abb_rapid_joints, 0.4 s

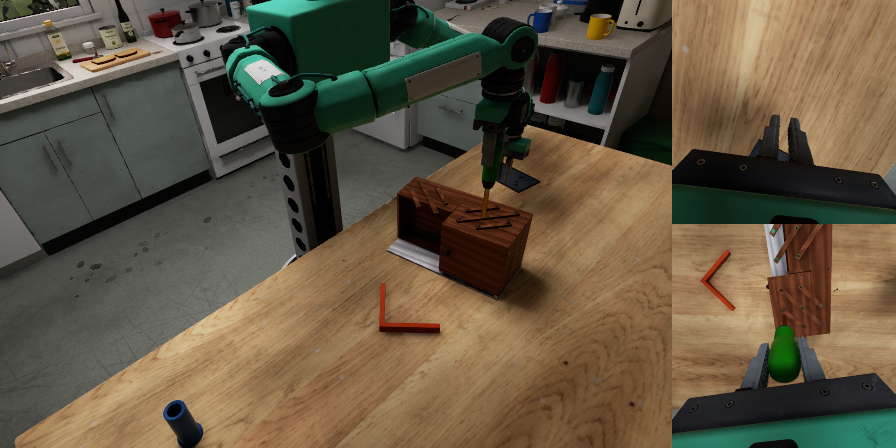R joints 93 23 -83 88 -87 99 -127, 621 -59 1111, 0 0 -100, -21 98 0, 34. L joints 36 56 -54 117 62 -85 -29, 479 269 844, 5 -11 -99, -98 -17 -3, 12. Torso joints 679. Base. Camera 1002 -740 1544, -63 47 -61, 65 75 -10
T_ROB_R: MoveAbsJ [93.4,22.6,-82.5,87.7,-87.1,98.7,-126.6], vmax, fine, tool0;
T_ROB_R: g_MoveTo 34.0;
T_ROB_L: MoveAbsJ [36.1,55.7,-54.5,116.9,61.7,-84.6,-28.8], vmax, fine, tool0;
T_ROB_L: g_MoveTo 11.5;
Set_torso [678.8];
Set_base [0.0,0.0,0.0];

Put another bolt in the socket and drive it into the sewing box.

T_ROB_R: MoveAbsJ [93.5,22.6,-82.5,87.8,-87.1,98.7,-126.6], vmax, fine, tool0;
T_ROB_R: g_MoveTo 0.4;
T_ROB_L: MoveAbsJ [40.3,43.0,-53.2,111.9,57.7,-89.3,-9.2], vmax, fine, tool0;
